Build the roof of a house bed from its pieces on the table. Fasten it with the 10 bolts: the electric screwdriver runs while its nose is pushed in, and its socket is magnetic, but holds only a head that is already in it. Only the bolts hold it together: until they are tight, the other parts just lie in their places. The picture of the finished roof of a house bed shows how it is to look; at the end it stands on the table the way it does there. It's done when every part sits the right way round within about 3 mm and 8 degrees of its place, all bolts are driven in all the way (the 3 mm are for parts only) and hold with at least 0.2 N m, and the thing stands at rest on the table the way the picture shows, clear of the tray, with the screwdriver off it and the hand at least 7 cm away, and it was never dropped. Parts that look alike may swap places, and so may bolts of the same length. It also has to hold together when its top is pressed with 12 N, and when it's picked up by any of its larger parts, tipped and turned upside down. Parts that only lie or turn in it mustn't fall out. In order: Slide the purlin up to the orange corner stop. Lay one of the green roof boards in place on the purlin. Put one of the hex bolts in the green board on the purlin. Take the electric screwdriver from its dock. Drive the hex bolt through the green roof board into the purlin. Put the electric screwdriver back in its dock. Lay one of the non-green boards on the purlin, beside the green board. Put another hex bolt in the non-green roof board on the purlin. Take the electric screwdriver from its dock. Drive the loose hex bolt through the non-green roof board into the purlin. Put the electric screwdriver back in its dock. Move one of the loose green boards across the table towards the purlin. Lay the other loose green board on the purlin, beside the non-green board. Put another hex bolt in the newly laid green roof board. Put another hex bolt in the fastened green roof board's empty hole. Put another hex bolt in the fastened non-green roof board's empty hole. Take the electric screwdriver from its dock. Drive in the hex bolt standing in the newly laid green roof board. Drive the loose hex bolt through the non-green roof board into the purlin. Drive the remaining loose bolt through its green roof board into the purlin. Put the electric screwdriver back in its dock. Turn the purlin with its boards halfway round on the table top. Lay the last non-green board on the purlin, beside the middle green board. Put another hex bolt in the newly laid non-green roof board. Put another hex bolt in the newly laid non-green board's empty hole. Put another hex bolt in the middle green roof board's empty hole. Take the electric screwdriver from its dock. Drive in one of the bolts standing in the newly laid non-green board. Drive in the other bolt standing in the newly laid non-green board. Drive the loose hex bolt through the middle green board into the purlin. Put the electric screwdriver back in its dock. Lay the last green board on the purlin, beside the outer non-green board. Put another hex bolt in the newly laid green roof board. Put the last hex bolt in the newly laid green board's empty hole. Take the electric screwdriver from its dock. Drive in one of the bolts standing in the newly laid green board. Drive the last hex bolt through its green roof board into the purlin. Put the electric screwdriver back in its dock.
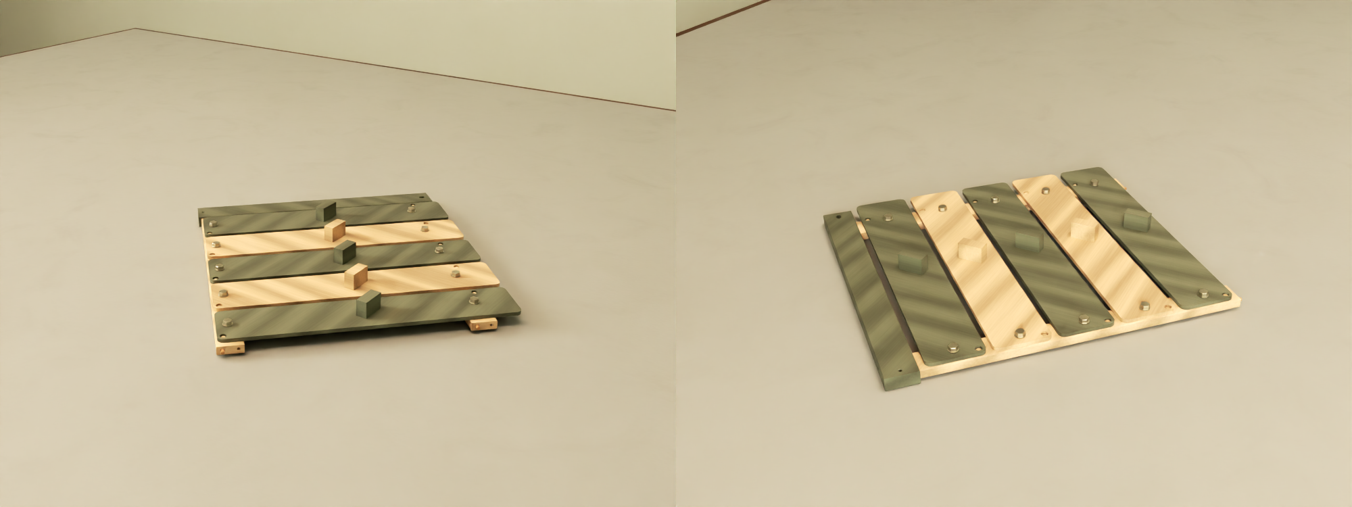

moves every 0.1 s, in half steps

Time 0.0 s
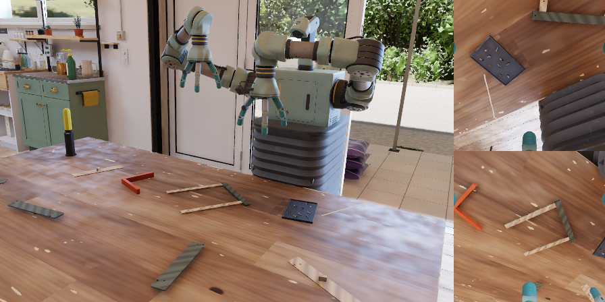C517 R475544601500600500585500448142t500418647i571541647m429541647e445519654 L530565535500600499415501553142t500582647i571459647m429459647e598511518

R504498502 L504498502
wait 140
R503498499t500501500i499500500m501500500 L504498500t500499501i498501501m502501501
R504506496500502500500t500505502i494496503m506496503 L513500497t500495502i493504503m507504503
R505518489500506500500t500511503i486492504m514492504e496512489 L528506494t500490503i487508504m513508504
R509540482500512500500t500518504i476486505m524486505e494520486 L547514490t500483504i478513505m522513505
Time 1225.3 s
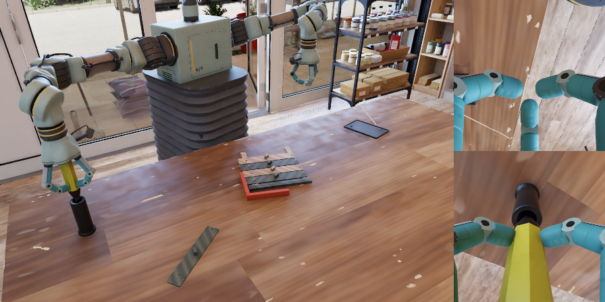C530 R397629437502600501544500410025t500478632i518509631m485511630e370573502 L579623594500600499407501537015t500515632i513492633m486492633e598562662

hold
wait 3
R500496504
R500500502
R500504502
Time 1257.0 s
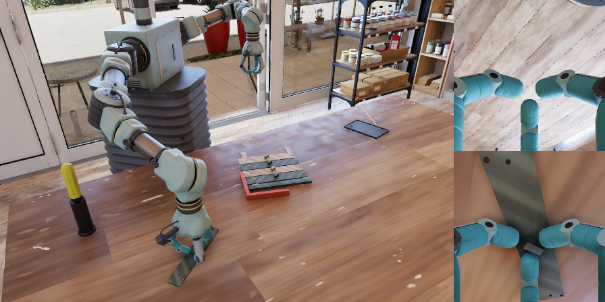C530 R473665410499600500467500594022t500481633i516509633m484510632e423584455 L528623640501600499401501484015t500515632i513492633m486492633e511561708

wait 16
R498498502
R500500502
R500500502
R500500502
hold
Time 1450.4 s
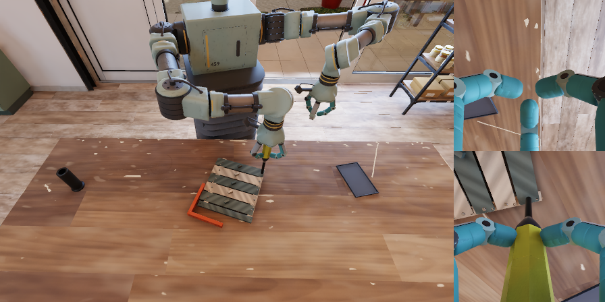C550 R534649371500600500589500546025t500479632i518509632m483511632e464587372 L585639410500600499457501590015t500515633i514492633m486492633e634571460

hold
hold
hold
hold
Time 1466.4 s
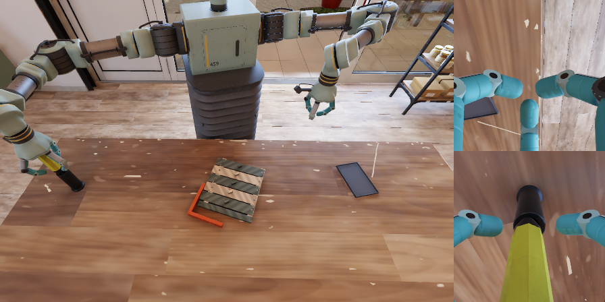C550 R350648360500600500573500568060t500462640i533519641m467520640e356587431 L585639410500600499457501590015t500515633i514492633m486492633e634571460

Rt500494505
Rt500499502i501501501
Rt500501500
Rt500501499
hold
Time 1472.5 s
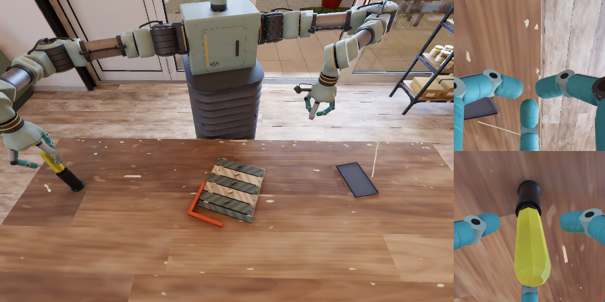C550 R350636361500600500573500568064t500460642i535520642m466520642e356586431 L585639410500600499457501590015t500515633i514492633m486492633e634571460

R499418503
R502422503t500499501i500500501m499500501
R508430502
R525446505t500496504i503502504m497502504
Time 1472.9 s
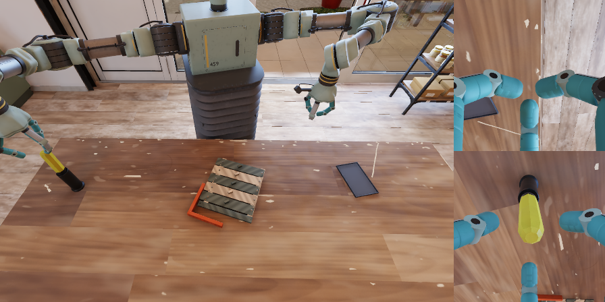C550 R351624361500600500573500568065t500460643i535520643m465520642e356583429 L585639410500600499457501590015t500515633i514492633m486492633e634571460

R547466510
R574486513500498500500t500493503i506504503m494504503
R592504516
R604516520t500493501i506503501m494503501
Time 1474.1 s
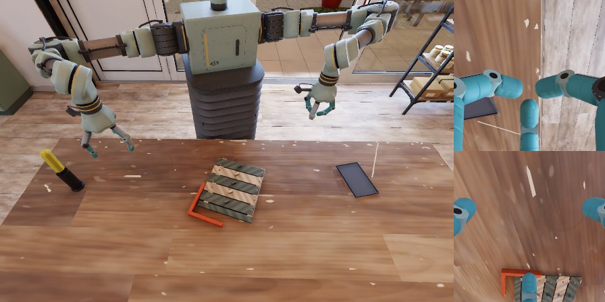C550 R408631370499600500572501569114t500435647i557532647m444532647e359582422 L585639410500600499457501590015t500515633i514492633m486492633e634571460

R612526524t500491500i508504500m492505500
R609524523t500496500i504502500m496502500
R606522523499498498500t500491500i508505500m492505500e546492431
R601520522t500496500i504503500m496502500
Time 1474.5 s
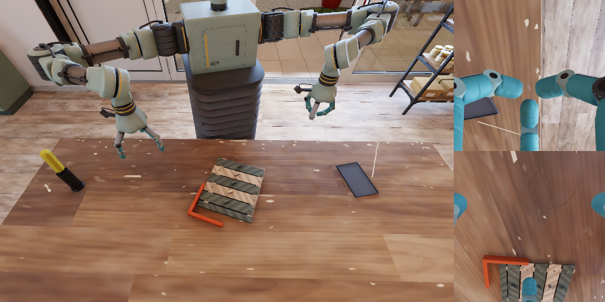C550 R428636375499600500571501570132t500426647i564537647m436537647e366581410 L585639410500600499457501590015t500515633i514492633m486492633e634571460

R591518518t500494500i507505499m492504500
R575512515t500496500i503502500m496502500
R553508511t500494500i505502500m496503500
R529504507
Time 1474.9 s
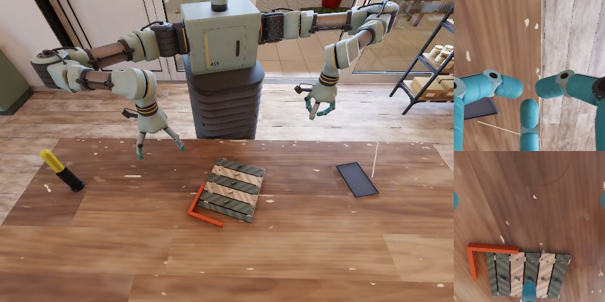C550 R441639377499600499571501570142t500419647i570541647m430541647e374580400 L585639410500600499457501590015t500515633i514492633m486492633e634571460

Rm499501500
R502498503
hold
hold
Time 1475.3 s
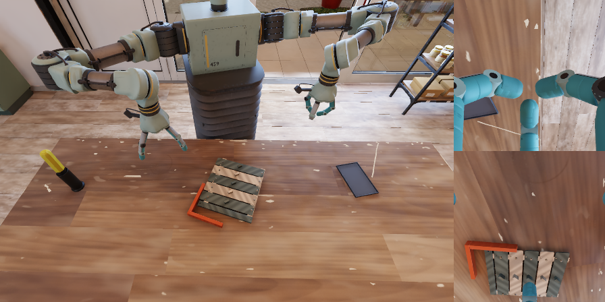C550 R442639377500600499571500570142t500418647i571541647m429541647e375581398 L585639410500600499457501590015t500515633i514492633m486492633e634571460

hold
hold
hold
hold
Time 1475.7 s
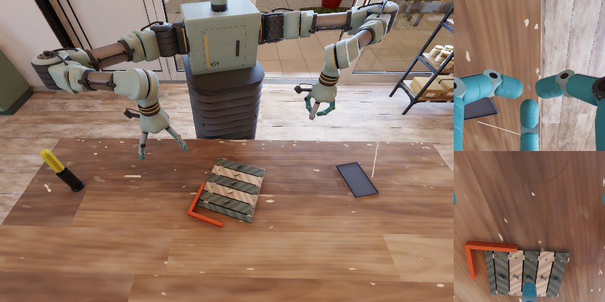C550 R442639377500600499571500570142t500418647i571541647m429541647e375581398 L585639410500600499457501590015t500515633i514492633m486492633e634571460

done
